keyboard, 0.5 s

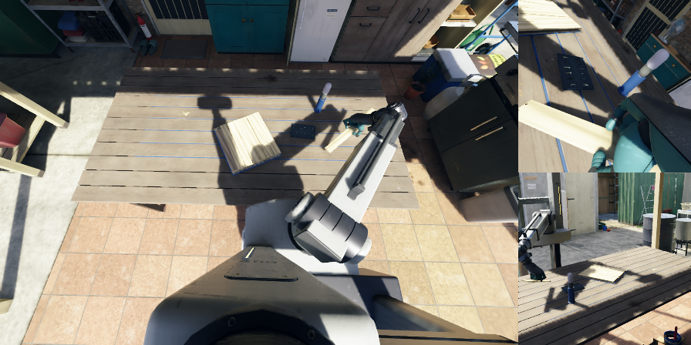R 486 786 543, 0 99 -14, -56 11 82, 14, tips 16 22 106, 17 69 105, 7 33 70, -8 29 64, -17 31 57. Base. Camera 884, 0 93 36, 100 0 0

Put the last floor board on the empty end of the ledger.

> a14 f1 s20 i1 q20 l1 x14
